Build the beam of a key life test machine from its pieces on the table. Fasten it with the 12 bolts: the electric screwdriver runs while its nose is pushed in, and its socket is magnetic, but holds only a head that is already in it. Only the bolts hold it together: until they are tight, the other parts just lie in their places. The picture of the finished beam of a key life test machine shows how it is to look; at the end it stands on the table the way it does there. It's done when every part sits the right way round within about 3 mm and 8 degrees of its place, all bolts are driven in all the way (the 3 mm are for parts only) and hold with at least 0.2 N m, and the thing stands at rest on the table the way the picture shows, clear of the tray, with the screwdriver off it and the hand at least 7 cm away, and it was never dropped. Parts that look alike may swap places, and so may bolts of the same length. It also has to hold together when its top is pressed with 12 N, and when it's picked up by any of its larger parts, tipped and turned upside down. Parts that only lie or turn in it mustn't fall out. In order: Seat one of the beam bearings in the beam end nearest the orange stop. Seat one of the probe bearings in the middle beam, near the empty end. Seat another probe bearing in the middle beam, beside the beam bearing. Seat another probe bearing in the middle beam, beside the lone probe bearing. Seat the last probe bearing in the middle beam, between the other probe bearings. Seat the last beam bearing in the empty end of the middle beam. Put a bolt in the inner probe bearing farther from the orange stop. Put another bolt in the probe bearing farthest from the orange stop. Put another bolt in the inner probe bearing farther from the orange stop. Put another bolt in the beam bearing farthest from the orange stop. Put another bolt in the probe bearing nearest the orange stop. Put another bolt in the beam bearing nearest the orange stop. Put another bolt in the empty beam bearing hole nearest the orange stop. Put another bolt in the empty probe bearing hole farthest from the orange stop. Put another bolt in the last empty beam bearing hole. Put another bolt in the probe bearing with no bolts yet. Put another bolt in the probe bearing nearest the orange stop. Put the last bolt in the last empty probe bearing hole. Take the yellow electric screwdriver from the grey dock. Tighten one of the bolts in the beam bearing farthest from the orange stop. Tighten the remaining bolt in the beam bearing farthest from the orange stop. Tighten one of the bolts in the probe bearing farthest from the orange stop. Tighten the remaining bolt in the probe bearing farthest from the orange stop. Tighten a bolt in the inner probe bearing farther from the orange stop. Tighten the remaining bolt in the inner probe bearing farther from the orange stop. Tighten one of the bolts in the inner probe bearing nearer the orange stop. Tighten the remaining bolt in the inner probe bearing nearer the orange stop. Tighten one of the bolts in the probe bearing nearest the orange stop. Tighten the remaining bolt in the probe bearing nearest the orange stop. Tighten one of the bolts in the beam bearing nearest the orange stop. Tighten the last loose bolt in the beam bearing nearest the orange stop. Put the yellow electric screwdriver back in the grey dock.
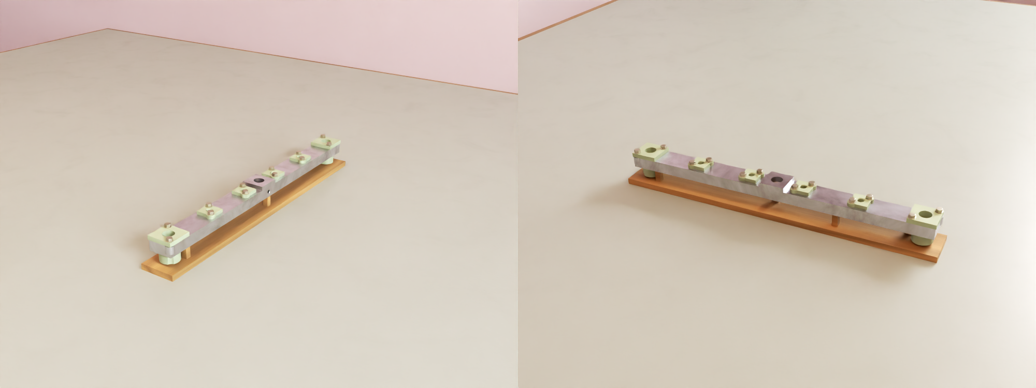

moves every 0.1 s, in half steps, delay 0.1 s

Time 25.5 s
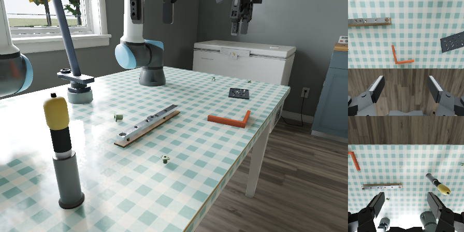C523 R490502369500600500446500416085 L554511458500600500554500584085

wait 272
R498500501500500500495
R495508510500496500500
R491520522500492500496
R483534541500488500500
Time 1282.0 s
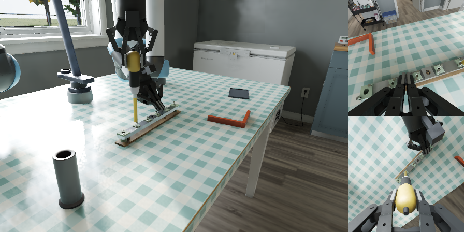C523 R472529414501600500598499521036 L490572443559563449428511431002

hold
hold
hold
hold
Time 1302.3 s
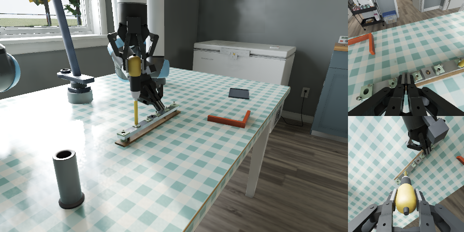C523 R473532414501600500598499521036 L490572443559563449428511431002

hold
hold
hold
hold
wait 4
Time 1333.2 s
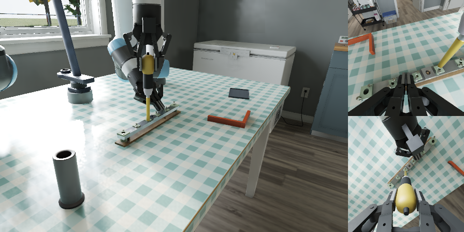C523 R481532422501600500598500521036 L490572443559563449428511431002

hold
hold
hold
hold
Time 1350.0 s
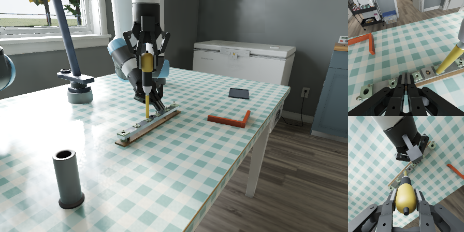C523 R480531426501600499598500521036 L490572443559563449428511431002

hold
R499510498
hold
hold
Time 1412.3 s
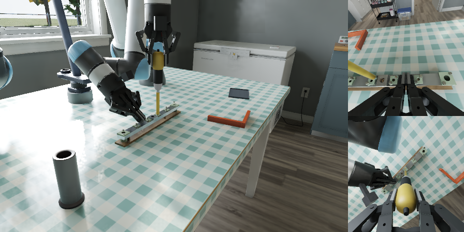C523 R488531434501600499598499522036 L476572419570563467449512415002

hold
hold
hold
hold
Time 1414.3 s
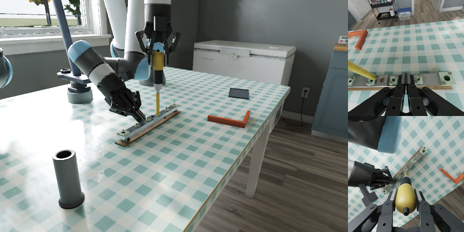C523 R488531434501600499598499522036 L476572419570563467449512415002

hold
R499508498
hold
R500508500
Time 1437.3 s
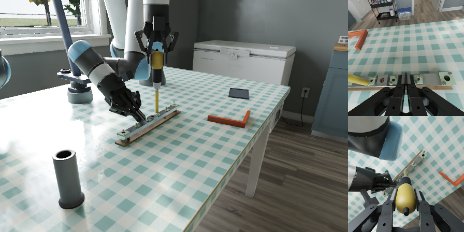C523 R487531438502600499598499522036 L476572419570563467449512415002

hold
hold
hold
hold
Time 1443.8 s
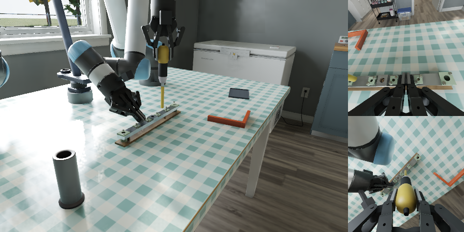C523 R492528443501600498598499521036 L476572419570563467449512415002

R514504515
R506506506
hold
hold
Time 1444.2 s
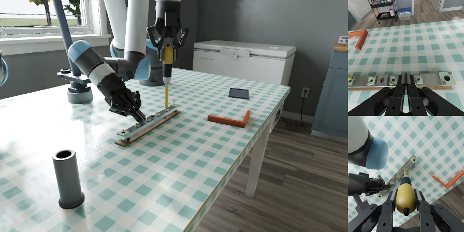C523 R495529445501600498598499521036 L476572419570563467449512415002

hold
hold
hold
hold
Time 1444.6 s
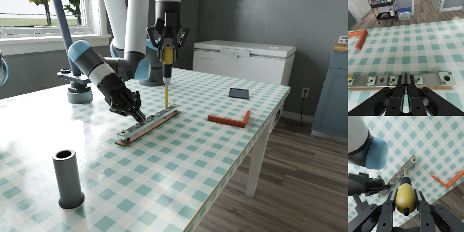C523 R495529445501600498598499521036 L476572419570563467449512415002

hold
hold
hold
hold
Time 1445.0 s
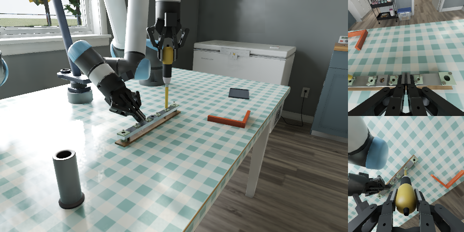C523 R495529445501600498598499521036 L476572419570563467449512415002

hold
hold
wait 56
R503498501
hold
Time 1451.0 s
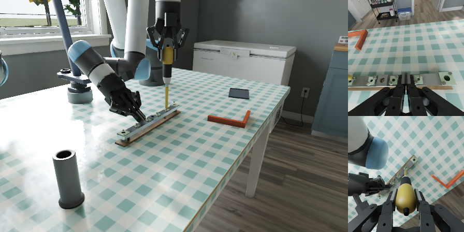C523 R495529445501600498598499521036 L476572419570563467449512415002

hold
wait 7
R502500499
R502504499
R500510500
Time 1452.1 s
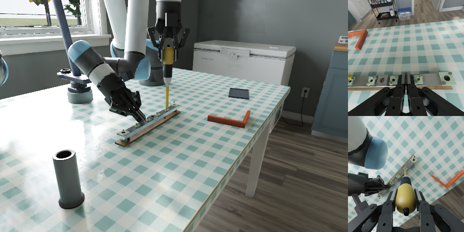C523 R496529445501600498598499521036 L476572419570563467449512415002

R500512500
R500512500
hold
hold
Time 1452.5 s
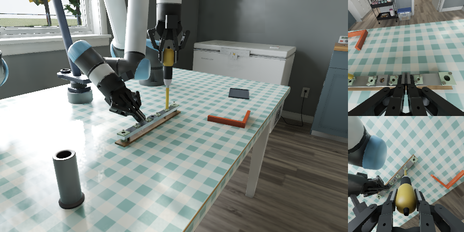C523 R496530445501600498598499521036 L476572419570563467449512415002

hold
hold
hold
R500508500
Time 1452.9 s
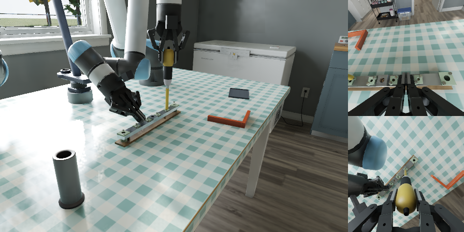C523 R496531445501600499598499521036 L476572419570563467449512415002

hold
R500508500
R499510498
hold
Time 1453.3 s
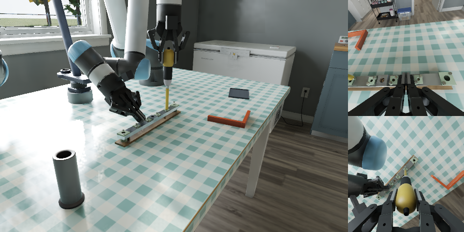C523 R496531445501600499598499521036 L476572419570563467449512415002

hold
R500508500
hold
R500510500
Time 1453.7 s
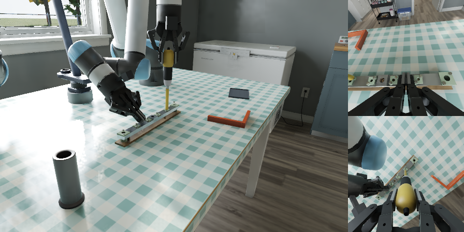C523 R496531445501600499598499521036 L476572419570563467449512415002

hold
hold
hold
R499510498
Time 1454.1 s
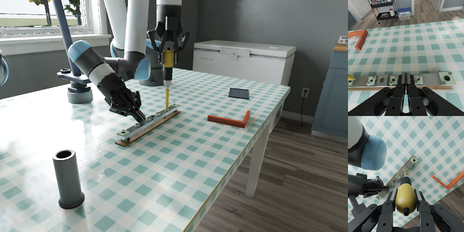C523 R496531445501600499598499521036 L476572419570563467449512415002

hold
hold
R500510500
hold
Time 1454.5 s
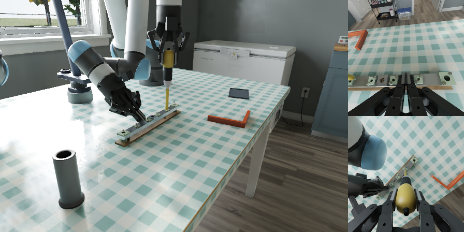C523 R496532445501600499598499521036 L476572419570563467449512415002

hold
hold
hold
R500510500
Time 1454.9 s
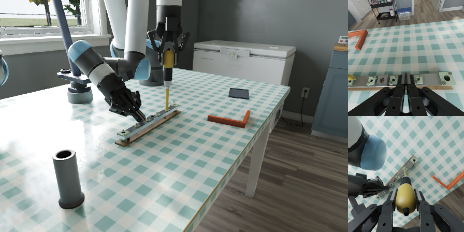C523 R496532445501600499598499521036 L476572419570563467449512415002

hold
hold
R499510498
hold
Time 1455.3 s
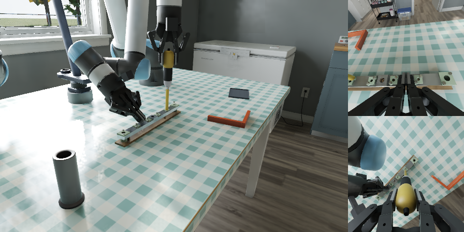C523 R496532445501600499598500521036 L476572419570563467449512415002

hold
hold
hold
hold
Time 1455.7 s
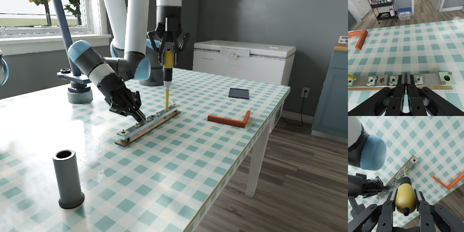C523 R496532445501600499598499521036 L476572419570563467449512415002

R500510500
hold
hold
hold
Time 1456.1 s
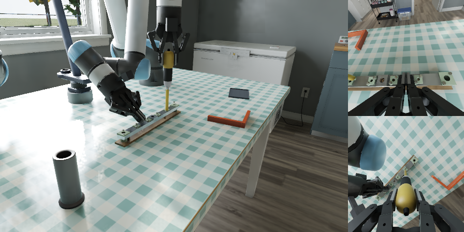C523 R496532445501600499598499521036 L476572419570563467449512415002

R499510498
hold
hold
hold
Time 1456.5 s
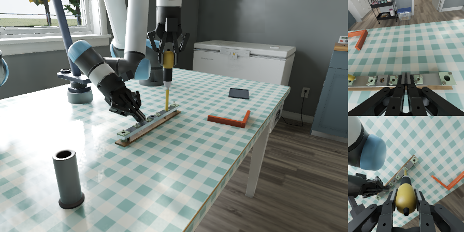C523 R496532445501600499598499521036 L476572419570563467449512415002

hold
hold
hold
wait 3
R500512500
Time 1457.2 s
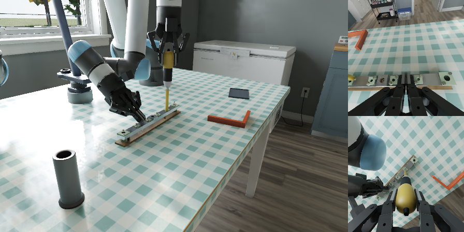C523 R496532445501600499598499521036 L476572419570563467449512415002

hold
R500510500
hold
hold
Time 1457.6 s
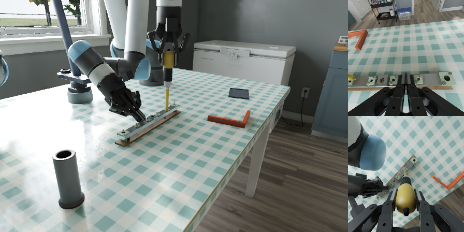C523 R496532445501600499598500521036 L476572419570563467449512415002

hold
hold
hold
hold
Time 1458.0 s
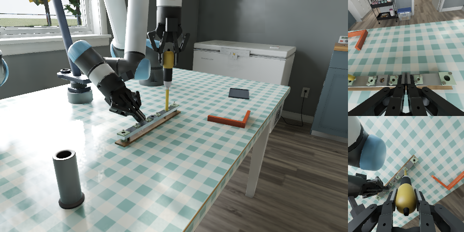C523 R496532445501600499598500521036 L476572419570563467449512415002

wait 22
R499508498
R499506498
R500500500
R500492500
R499484506
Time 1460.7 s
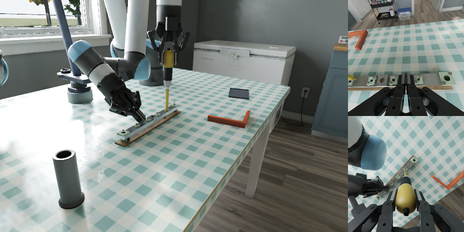C523 R496531445501600499598499521036 L476572419570563467449512415002

R497474511
R495474518499500498500
R494490520
R495502518
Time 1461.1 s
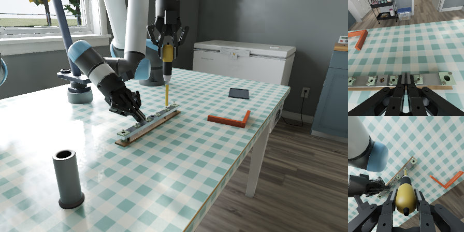C523 R495527448502600498598499521036 L476572419570563467449512415002

R498506508
R499504503
hold
hold
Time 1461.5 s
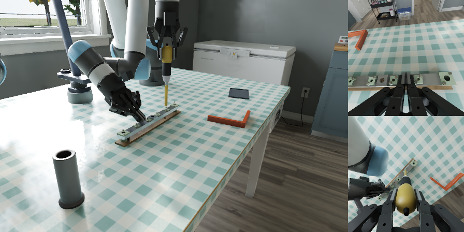C523 R494529450502600498598499521036 L476572419570563467449512415002

hold
hold
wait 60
R500502500
R502506499
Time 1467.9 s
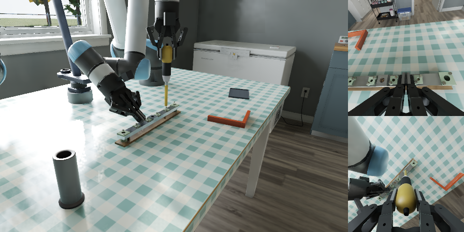C523 R494529450502600498598499521036 L476572419570563467449512415002

R502510499
R502510499
R500510500
R499510498
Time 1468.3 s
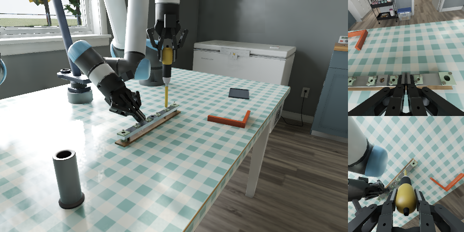C523 R495530450502600498598499521036 L476572419570563467449512415002

hold
hold
R500508500
hold
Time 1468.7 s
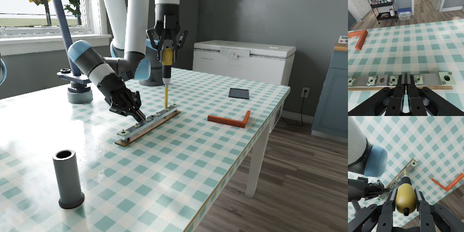C523 R494531450502600498598499521036 L476572419570563467449512415002

hold
R500508500
hold
hold
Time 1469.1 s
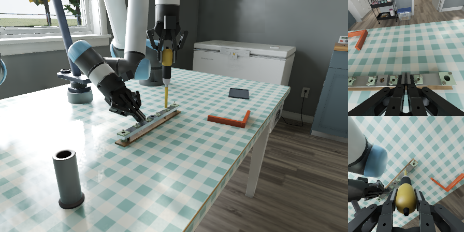C523 R494531450501600498598499521036 L476572419570563467449512415002

hold
R500508500
hold
hold
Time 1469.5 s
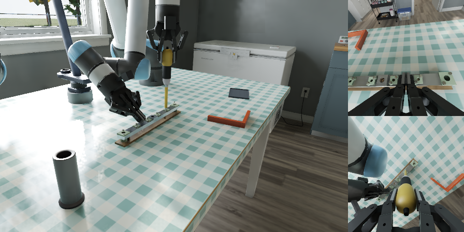C523 R495531450501600498598499521036 L476572419570563467449512415002

R500508500
hold
hold
R500508500
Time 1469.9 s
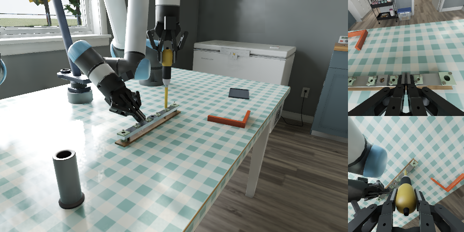C523 R495531450501600498598499521036 L476572419570563467449512415002

hold
R500508500
hold
hold
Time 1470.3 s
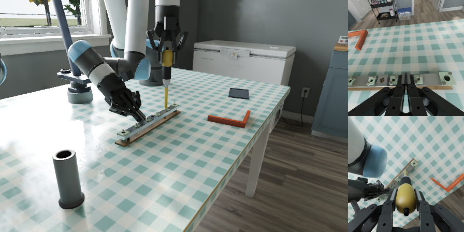C523 R495532450501600498598499521036 L476572419570563467449512415002

R500508500
hold
hold
R500508500
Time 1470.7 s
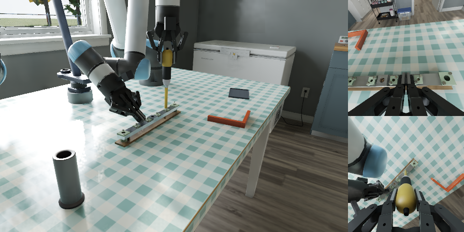C523 R495532450501600498598499521036 L476572419570563467449512415002

hold
hold
R500508500
R500510500
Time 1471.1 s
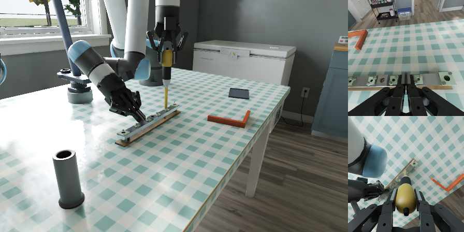C523 R494532450501600498598499521036 L476572419570563467449512415002

hold
hold
hold
hold
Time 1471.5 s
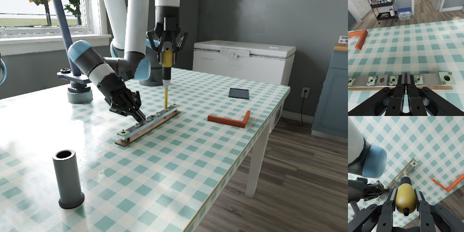C523 R494532450501600498598499521036 L476572419570563467449512415002

hold
hold
hold
hold
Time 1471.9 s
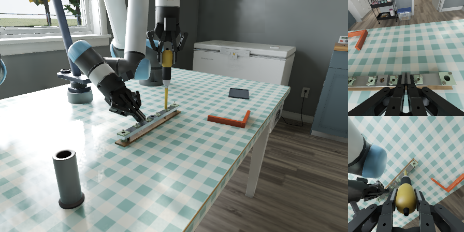C523 R495532450501600498598499521036 L476572419570563467449512415002

R500508500
hold
R500510500
hold
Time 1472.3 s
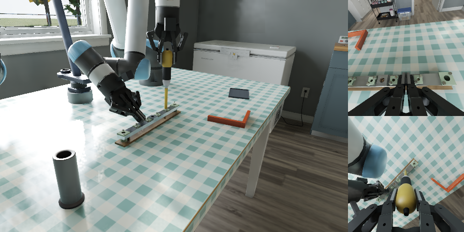C523 R494532450501600498598499521036 L476572419570563467449512415002

R500508500
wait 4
R502510499
hold
hold
R500508500
hold
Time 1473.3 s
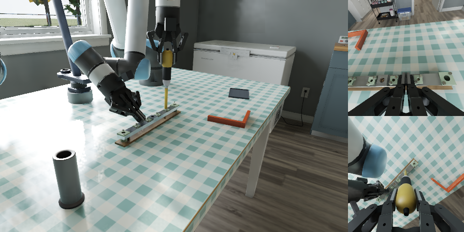C523 R495532450501600498598500521036 L476572419570563467449512415002

hold
hold
hold
hold
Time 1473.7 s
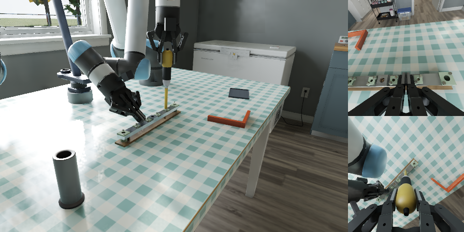C523 R495532450501600498598499521036 L476572419570563467449512415002

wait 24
R500506500
R499504498
R499496498
R500486500
R503480505
